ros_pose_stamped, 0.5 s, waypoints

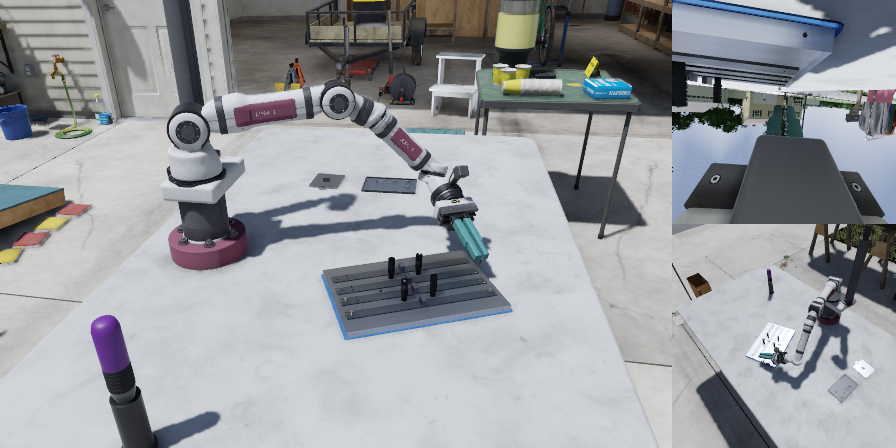R 585 -25 821, 42 -84 -34, 89 45 -1, 6. Camera 501 -946 1355, -19 87 -46, 98 20 -3
pose: {position: {x: 0.5854, y: -0.0253, z: 0.8209}, orientation: {x: 0.425, y: 0.698, z: -0.306, w: 0.488}}
gripper: {position: 0.0060}

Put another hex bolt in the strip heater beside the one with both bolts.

pose: {position: {x: 0.5862, y: -0.0451, z: 0.8036}, orientation: {x: 0.433, y: 0.675, z: -0.322, w: 0.504}}
gripper: {position: 0.0000}
